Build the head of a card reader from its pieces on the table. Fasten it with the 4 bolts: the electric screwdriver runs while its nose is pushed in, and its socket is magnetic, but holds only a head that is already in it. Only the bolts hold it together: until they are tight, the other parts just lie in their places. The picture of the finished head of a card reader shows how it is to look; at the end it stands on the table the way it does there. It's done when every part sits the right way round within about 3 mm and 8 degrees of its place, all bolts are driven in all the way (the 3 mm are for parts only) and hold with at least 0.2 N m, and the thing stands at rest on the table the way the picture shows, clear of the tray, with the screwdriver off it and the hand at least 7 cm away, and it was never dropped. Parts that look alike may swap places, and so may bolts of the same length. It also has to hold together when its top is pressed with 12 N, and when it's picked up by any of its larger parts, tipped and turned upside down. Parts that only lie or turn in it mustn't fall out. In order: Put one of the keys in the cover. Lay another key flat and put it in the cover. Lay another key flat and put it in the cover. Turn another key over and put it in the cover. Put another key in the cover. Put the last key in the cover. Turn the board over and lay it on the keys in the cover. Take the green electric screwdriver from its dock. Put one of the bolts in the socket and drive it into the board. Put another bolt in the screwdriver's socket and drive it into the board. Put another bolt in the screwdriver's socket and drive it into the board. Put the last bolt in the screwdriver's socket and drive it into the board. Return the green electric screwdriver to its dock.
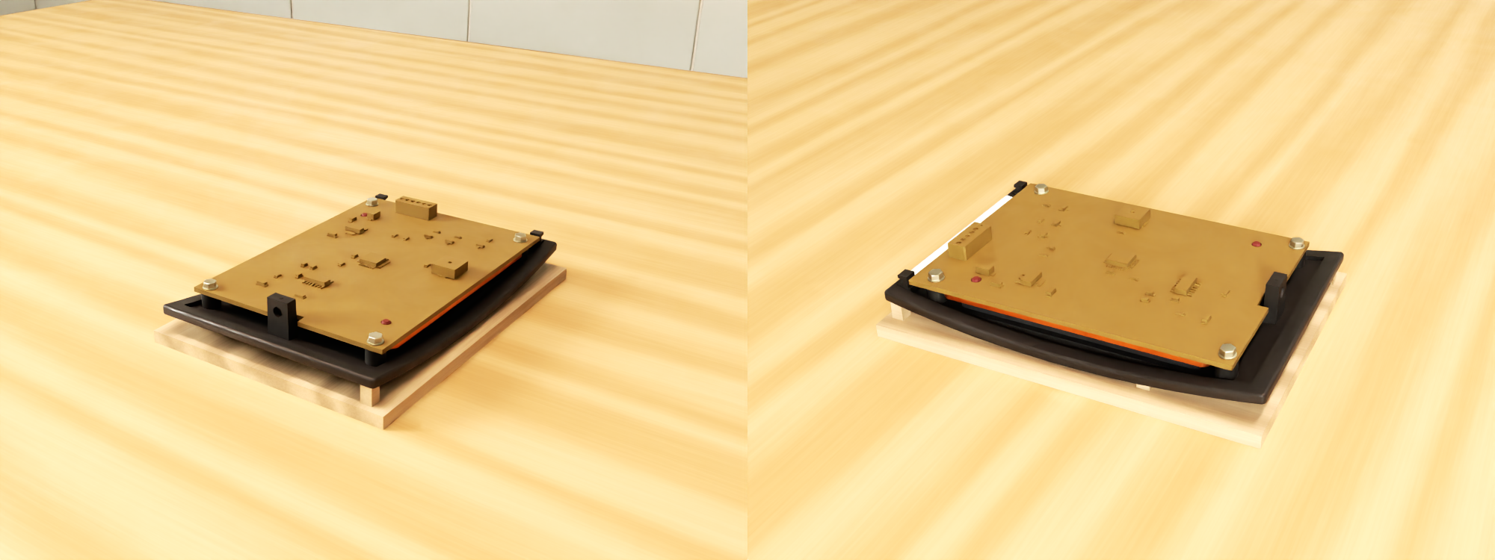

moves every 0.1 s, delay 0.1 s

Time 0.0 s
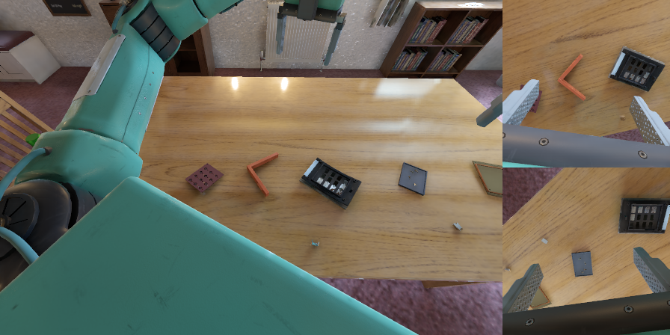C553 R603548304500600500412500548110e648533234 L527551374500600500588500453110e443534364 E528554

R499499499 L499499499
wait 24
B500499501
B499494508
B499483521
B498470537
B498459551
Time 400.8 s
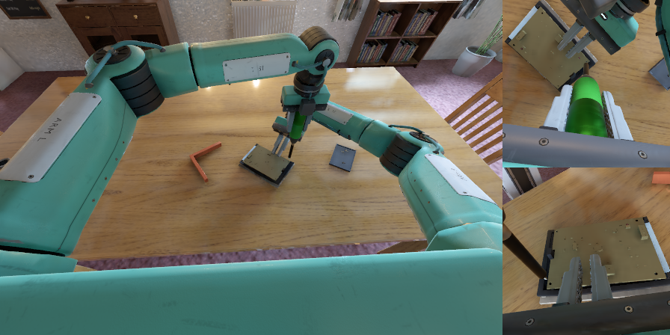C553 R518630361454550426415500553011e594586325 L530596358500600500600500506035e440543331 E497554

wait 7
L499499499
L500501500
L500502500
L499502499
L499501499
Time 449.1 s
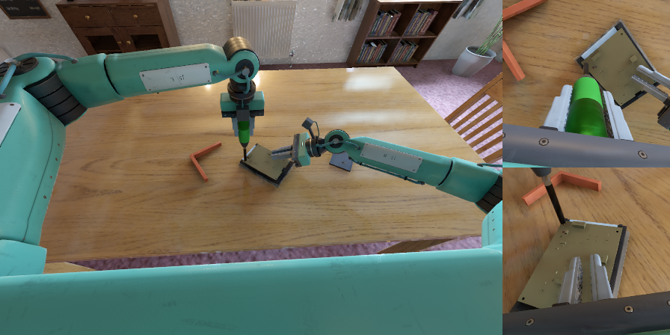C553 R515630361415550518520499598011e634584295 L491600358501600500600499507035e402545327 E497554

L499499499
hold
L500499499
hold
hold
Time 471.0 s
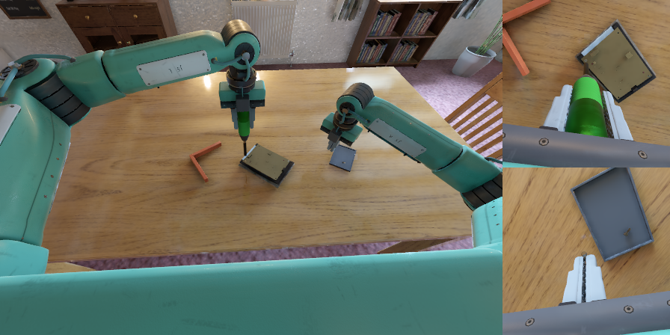C553 R568627366508599513582501443002e632586297 L491593358501600500600499507035e403546327 E497554

R485499493512457496500 L512484498500496500500
R485498492512457498500 L518479497500494500500
R485498492513458500500 L528475496501492500500
R485499492514458502500 L535474496501491500500
R485499491515461505500 L540480495500490500500
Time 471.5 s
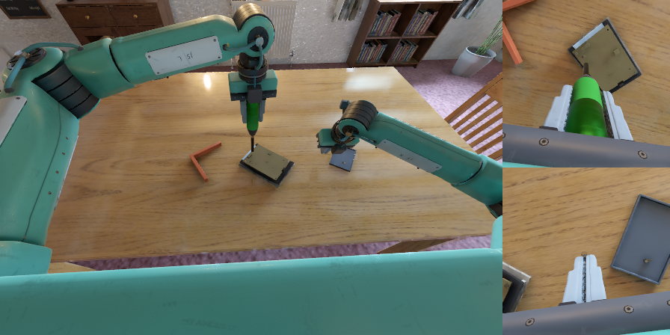C553 R560627363492593537598501518002e641582287 L501584357500600500599500517035e415540330 E497554

R484499491517464509500 L543486495500490500500
R484498491518467512500 L546493494500490499500
R485498490518469515500e517485472 L547497494501490499500
R486498491515473515500 L542500495501491500500
R488497494512477515500 L535502496501492500500
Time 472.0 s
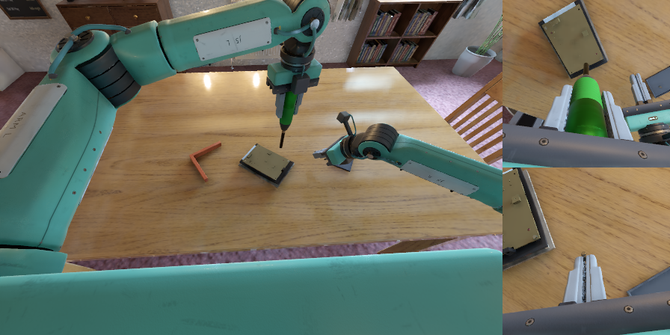C553 R552627358450574545568501573002e650575272 L525579355500600500594500535035e438537331 E497554

R489498495510480514500 L530503498500493499500
R490498495508481514500e498511493 L525504498500494499500
R490499495507481514500e493526493 L522503498500496500500
R490498494507481515500e488538493 L518503498501496500500
R490498494506481515500 L513503498
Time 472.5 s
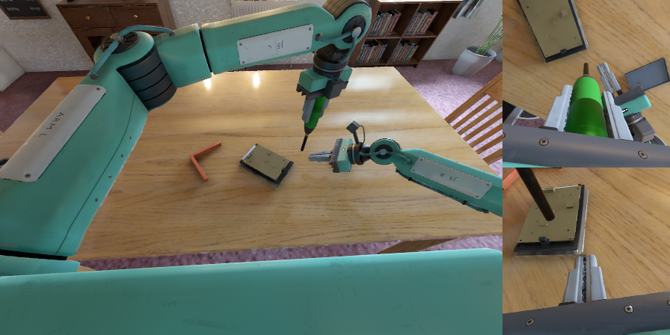C553 R547627356419551531536502593002e648584268 L540582354500600500589500545035e451538330 E497554

R490497494505481515500 L508501499500498500500
R491497495504485512500
R494497496503490508500
R497497497502495504500 L499498498
hold
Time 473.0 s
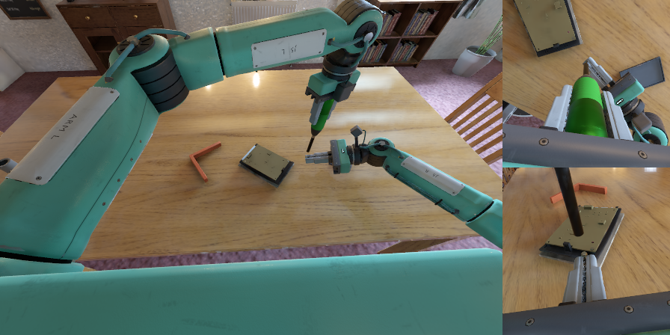C553 R543626354405530511511500599002e642596269 L543583354500600500588500548035e453538329 E497554

hold
hold
hold
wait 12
L498500499
L498502498
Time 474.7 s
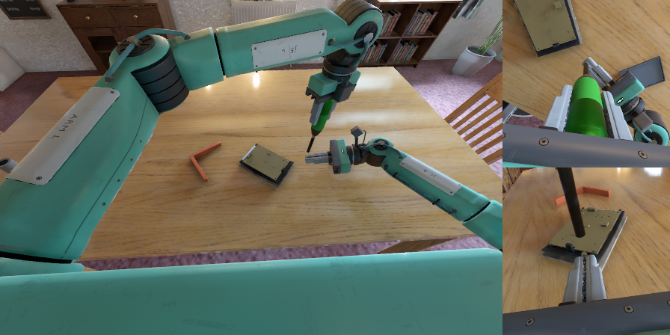C553 R543627354405530510511500599002e642596269 L543584354500600500588500547035e453538329 E497554

L498503498
L498502498
L498502499
L498503499
L498503499
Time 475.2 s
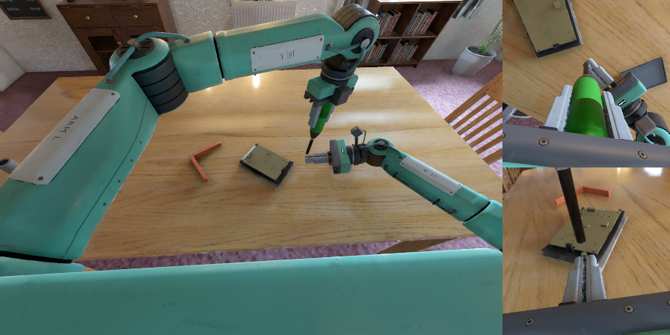C553 R543627354405530510511500599002e642596269 L543586354500600500588500547035e453540330 E497554

L498503499
L498502499
L499502499
L499503499
L499503498
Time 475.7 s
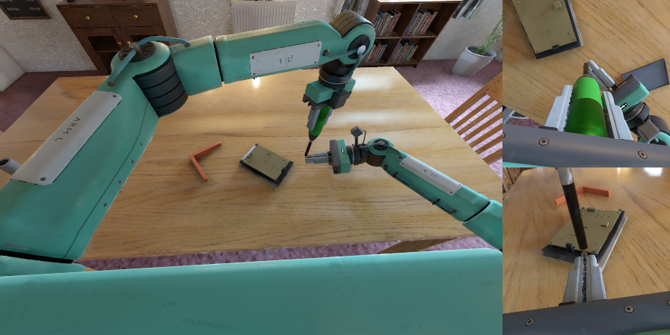C553 R543627354405530510511500599002e642596269 L542589354500600500588500547035e453541330 E497554

L498503498
L498503499
hold
L499497499
hold
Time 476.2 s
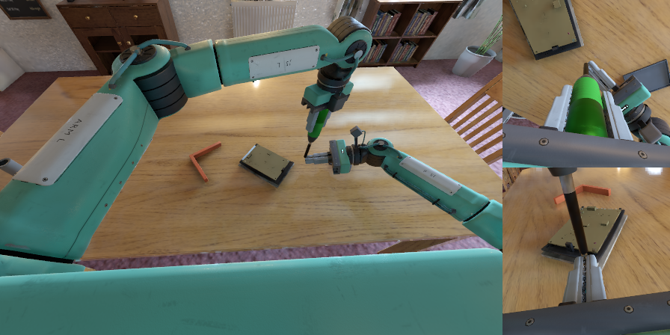C553 R543627354405530510511500599002e642596269 L542590354500600500588500547035e452542330 E497554

hold
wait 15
L500498498
L501498498
L502499498
hold
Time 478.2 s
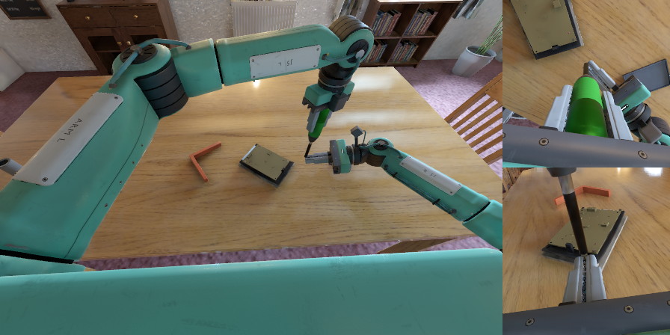C553 R543627354405530510511500599002e642596269 L543590354500600500588500547035e453542330 E497554

L500498499500502499500
L499498499500509499500
L500498498500516499500
L500499498500519500500
L500499498500520500500
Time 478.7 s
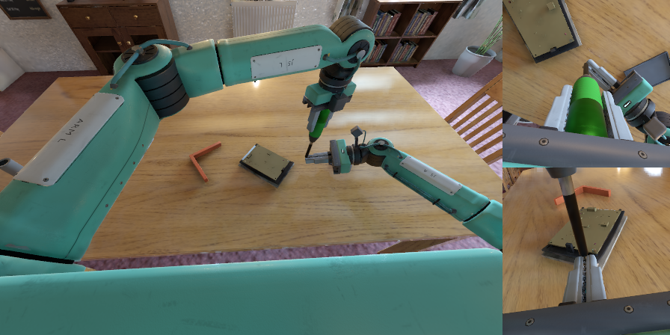C553 R543627354405530510510500599002e642596269 L543590354500600500594500533035e453542330 E497554

L500498499500519499500
L499498499500519499500
L499498499500519499500
L499499498500520499500
L500499498500520499500
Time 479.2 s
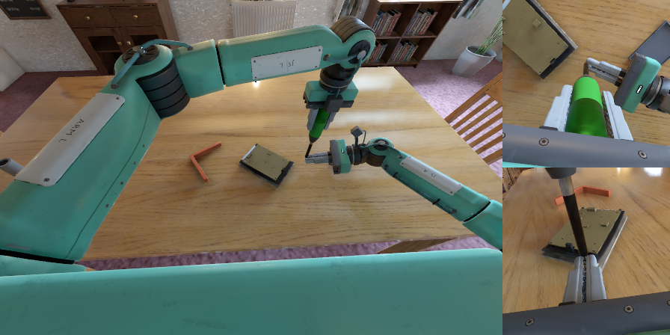C553 R543627354405530510511500599002e642596269 L543590354500600500600500501035e453542330 E497554

L500498498500520500500
L500498498500519500500
L500499499500519499500
L499499499499519499500
L499498498499520499500
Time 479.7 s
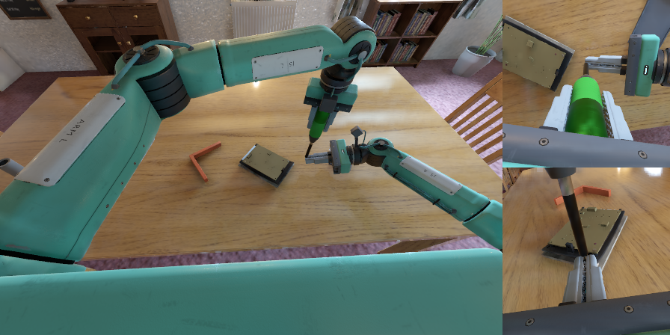C553 R543627354405530510511500599002e642596269 L543590354500600500593500462035e453542330 E497554

L500498498500520499500
L500498498500520499500
L500499498500520499500
L500499498500517499500
L499498498499510499500
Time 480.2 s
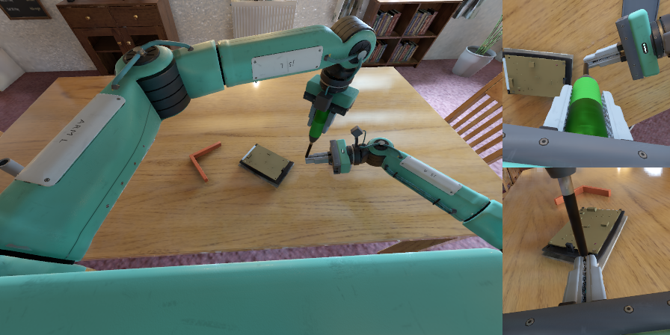C553 R543627354405530510511500599002e642596269 L543590354500600501573500432035e453542330 E497554

hold
hold
L500499498500500500500
hold
Le501497500
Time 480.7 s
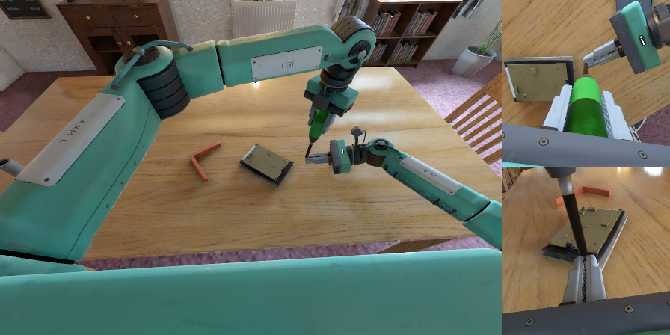C553 R543627353405530510510500599002e642596269 L544590353499600501569501427035e454542330 E497554

L499498499
hold
hold
hold
hold
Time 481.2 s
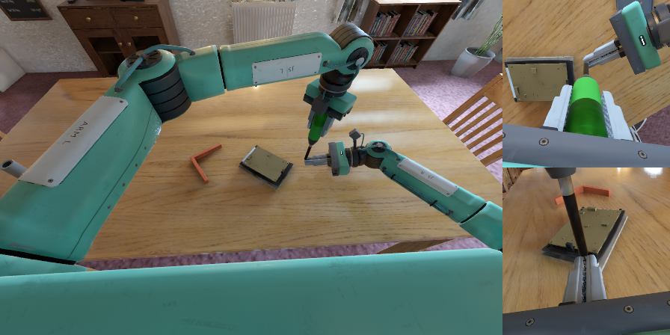C553 R543629353405530510510500599002e641597268 L544593354500600500569501427035e453544330 E497554

L499498498
hold
hold
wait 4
L499498499499497499500
L499498499500489499500
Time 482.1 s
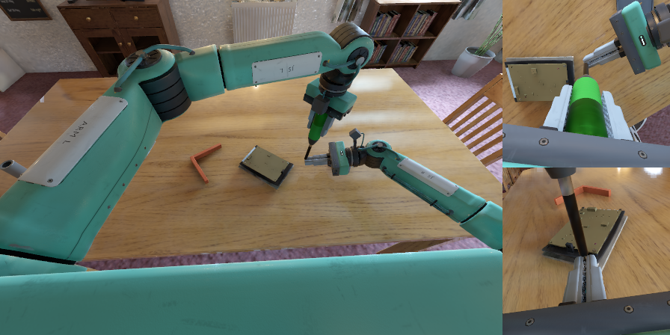C553 R543629353405530510510500599002e641597269 L543593354500600500570500429035e453544330 E497554

L499499499500482499500
L499498499500480499500
L499498499500481499500
L499498499500481499500
L499499499500480499500
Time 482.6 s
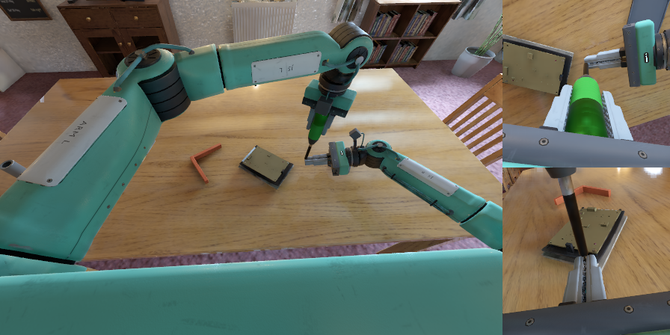C553 R543629354405530510511500599002e641597269 L543593354500600500590500456035e453543330 E497554

L499499499500480499500
L499498499500480499500
L499498499500481500500
L499498499500481499500
L499498499500480499500
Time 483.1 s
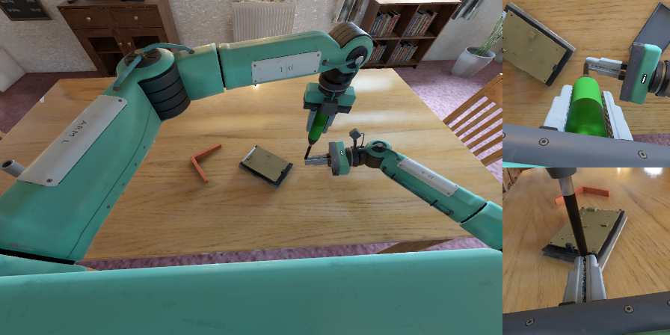C553 R543629354405530510511500599002e641597269 L543593354500600500600500491035e453543330 E497554

L499499499500480499500
L499499499500481500500
L499498499500481500500
L499498499501481499500
L498498499501481499500
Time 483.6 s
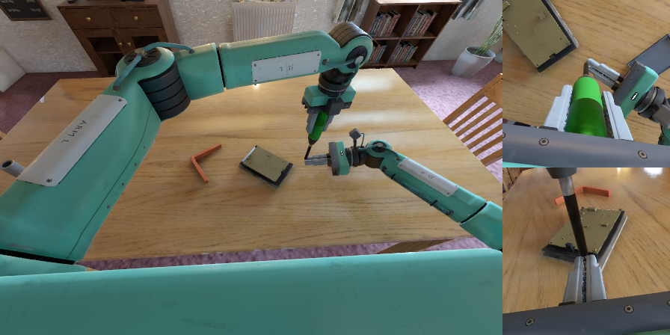C553 R543629354405530510511500599002e641597269 L543593354500600500596500527035e453543330 E497554

L498499499500480499500
L499499499500480500500
L499498498500480500500
L499498498501481500500
L498499499501481499500
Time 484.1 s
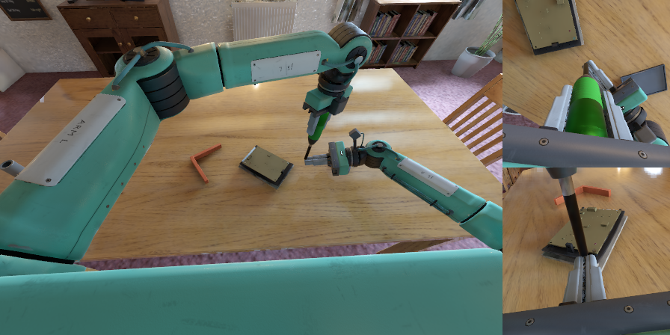C553 R543629354405530510511500599002e641597269 L543593354500600500580500559035e453542330 E497554

L498499499500480500500
L499498499500481500500
L499498498501481500500
L499499498501481500500
L498499499500484500500
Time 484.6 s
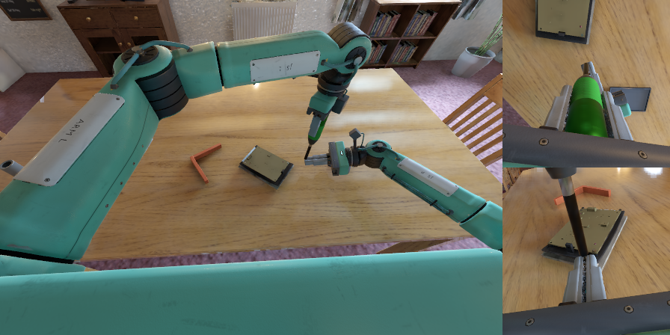C553 R543629354405530510511500599002e641597269 L543593354500600500554500584035e452542330 E497554

hold
L499498499
hold
hold
Le501492499
hold
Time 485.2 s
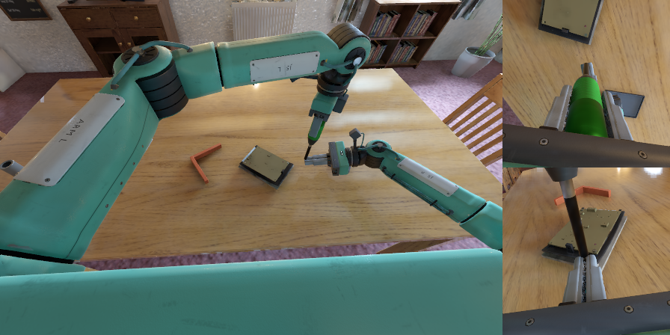C553 R543629354405530510511500599002e641598269 L543593354500600500548500588035e452541330 E497554

hold
hold
hold
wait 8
L499498499500507500500
L499498499500515500500
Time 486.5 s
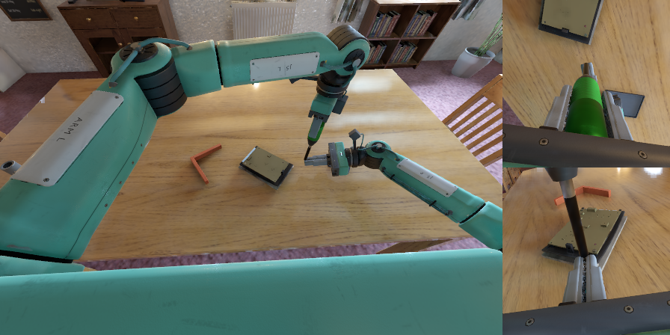C553 R543630354405530510511500599002e641598269 L543594354500600500549500587035e452541330 E497554

L500499498501519500500
L500499498501520500500
L499499499500520500500
L499499499500520500500
L499499499500519500500
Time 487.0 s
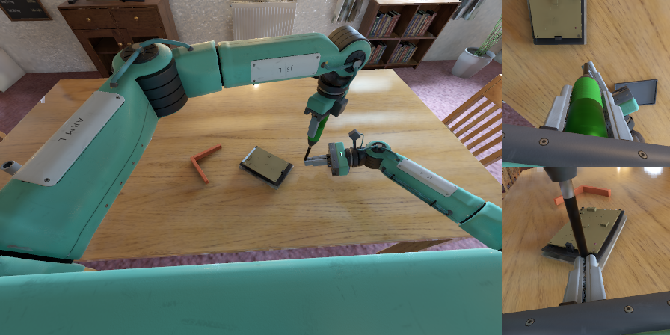C553 R543630354405530510511500599001e641598269 L543594354500600500576500565035e452541330 E497554

L499499499500519500500
L499499499500520500500
L499499499500520500500
L499498499500519500500
L500498499500519500500
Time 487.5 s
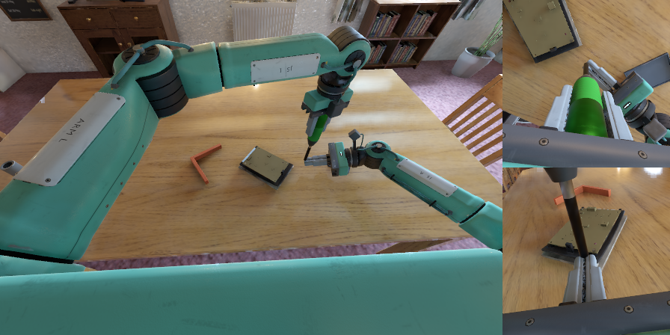C553 R543630354405530510511500599001e641598269 L543594354500600500594500534035e453542330 E497554

L500499498500520500500
L499499498500520499500
L499499499500519499500
L499498499500519500500
L500498498500520500500
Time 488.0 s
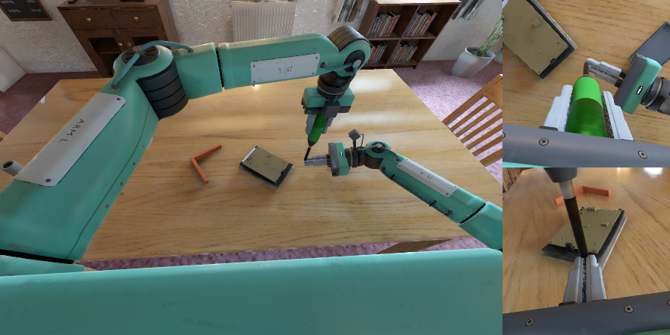C553 R543630354405530510511500599001e641598269 L543594354500600500600500499035e453542330 E497554

L500498498500520500500
L499499498500519500500
L499499499500519499500
L499498499500519499500
L499498499500519500500
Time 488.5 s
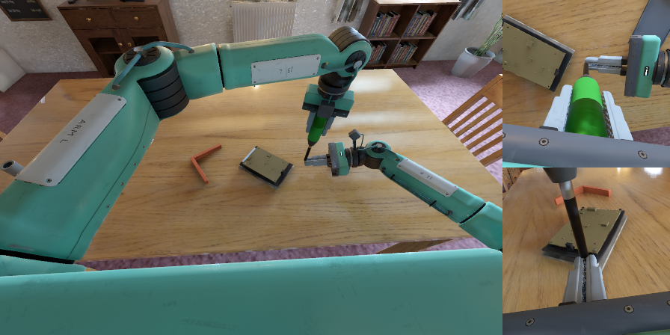C553 R543630354405530510511500599002e641598269 L543594354500600501594500466035e453542330 E497554

L500499498500520500500
L500499498500520500500
L499498498500519500500
L499498499500518500500
L499498499499513500500
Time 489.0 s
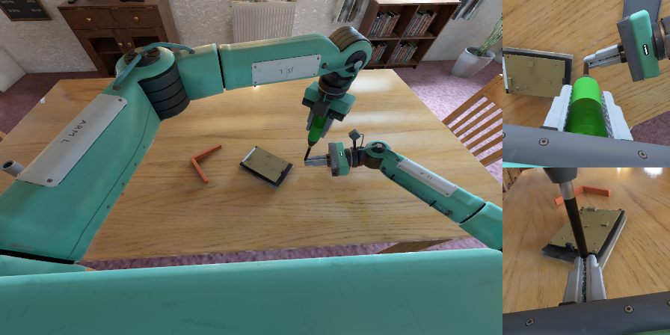C553 R543630354405530510511500599002e641598269 L543594354500600501574500433035e453543330 E497554

hold
hold
hold
hold
hold
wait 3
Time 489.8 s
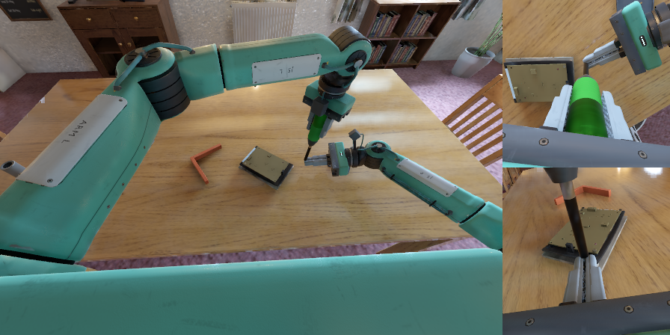C553 R543630353405530510510500599001e641598269 L543594354500600500569500427035e453543330 E497554

hold
hold
hold
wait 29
R499499499500500500514
R499499499500500500510
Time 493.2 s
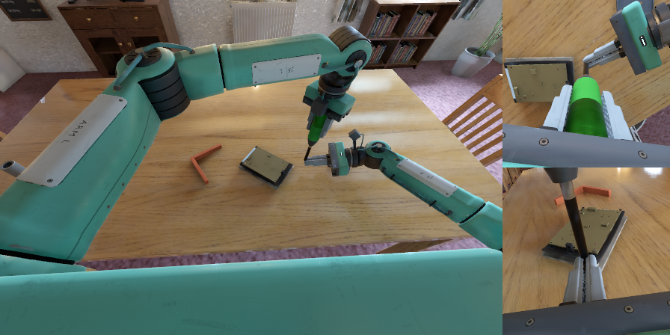C553 R543630353405530510510500599001e641598269 L544594354500600500569500427035e453543330 E497554

L499498498500500499500
hold
L498498499
L496498499
L492498499500498500500
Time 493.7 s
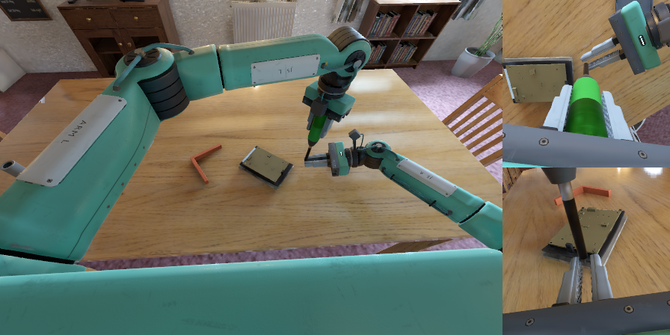C553 R543630354405530510510500599011e641598269 L543594354501600500569500427035e452543330 E497554

L486497497500493500500
R498499499 L480497494500487500500
R494499500500501498500 L474498488500479500500
R488499501500502496500 L470500483500472500500
R480499503499503494500 L468502480500467500500
